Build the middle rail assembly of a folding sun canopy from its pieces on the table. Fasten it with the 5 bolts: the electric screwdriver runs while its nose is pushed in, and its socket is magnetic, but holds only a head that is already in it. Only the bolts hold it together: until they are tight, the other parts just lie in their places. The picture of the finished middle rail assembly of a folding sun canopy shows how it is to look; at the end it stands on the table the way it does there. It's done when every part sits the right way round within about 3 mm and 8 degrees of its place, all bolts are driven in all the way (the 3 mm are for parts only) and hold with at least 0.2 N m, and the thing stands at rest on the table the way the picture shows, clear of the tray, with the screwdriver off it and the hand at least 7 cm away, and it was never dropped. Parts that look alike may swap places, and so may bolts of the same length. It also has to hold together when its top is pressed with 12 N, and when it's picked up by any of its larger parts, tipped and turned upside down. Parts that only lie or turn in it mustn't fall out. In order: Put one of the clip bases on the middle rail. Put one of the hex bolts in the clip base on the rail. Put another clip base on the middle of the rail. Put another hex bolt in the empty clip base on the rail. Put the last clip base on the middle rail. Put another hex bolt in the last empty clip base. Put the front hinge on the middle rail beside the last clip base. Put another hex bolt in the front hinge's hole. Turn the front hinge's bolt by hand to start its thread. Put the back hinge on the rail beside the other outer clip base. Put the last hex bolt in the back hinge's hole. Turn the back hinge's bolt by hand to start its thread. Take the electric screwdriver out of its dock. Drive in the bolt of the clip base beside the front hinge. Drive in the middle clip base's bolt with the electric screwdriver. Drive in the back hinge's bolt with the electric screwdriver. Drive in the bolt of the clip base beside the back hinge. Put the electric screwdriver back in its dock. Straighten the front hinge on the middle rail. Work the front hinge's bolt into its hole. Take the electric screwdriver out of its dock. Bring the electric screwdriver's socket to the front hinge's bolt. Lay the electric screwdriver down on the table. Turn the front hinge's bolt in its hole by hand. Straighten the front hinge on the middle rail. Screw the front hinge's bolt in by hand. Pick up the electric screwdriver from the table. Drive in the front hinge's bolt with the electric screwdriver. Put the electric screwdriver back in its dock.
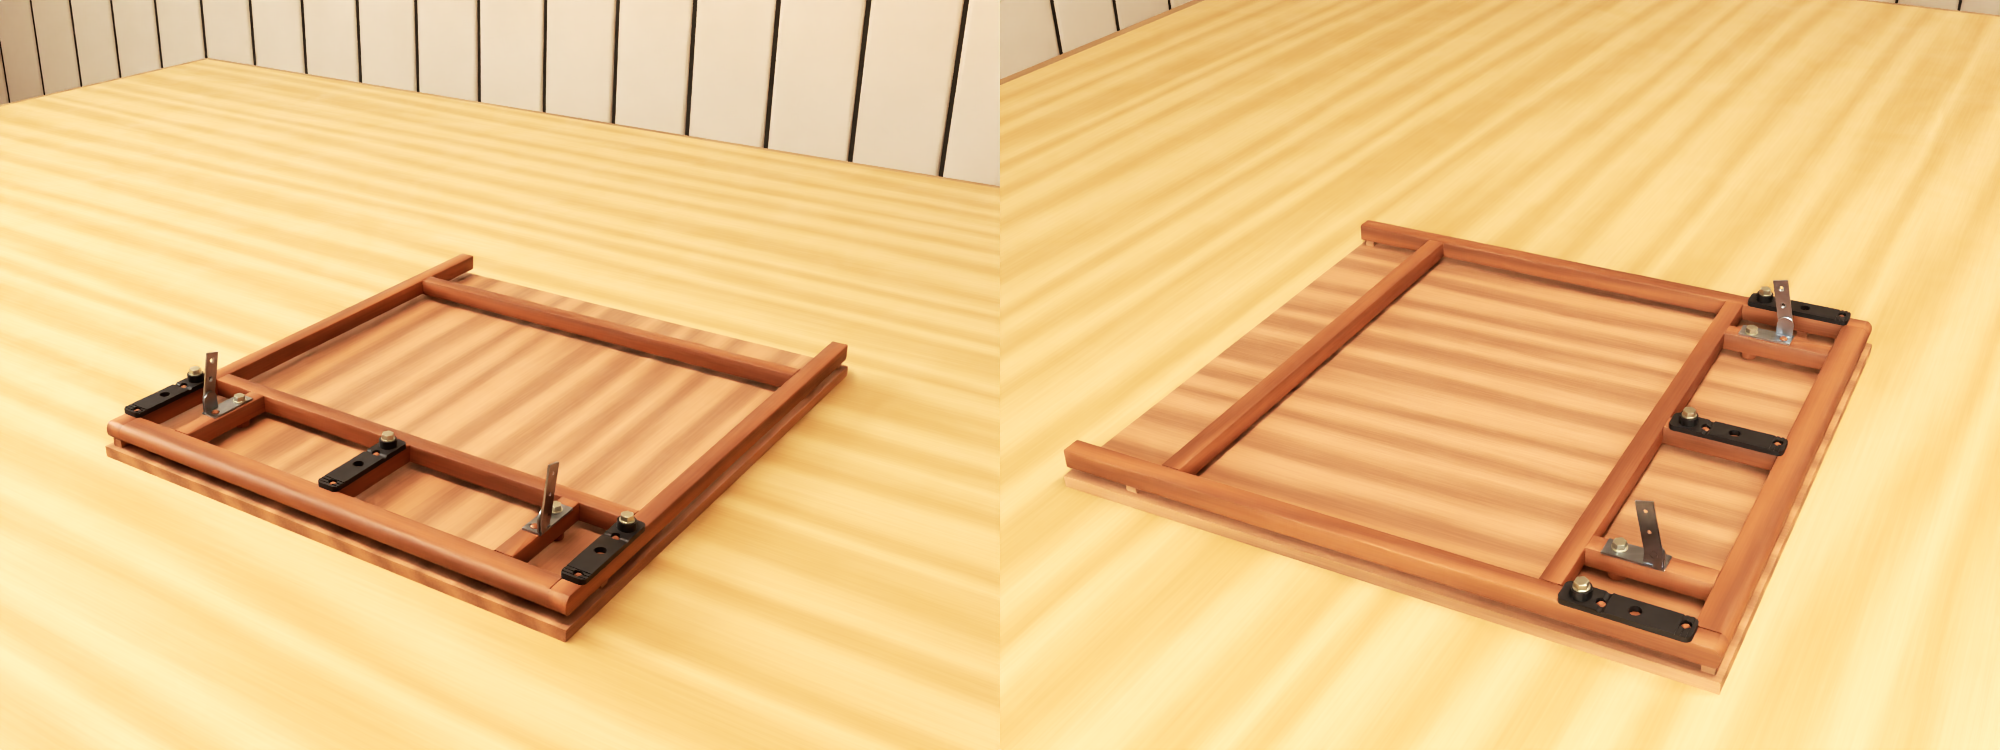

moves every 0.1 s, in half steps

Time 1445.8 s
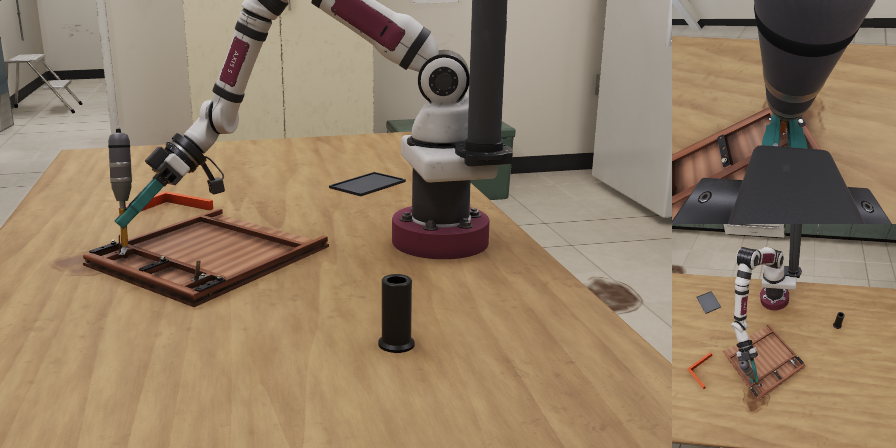C519 R408608566434563459464522591009

hold
hold
hold
hold
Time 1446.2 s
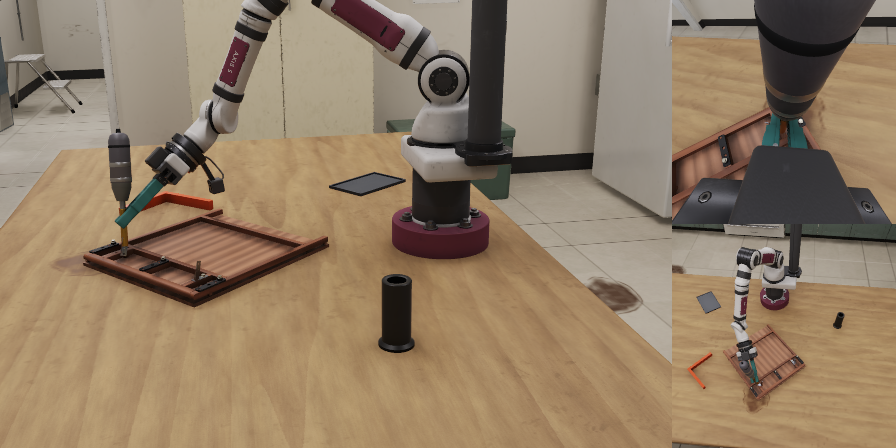C519 R408608566435563458464522591009

hold
hold
hold
hold
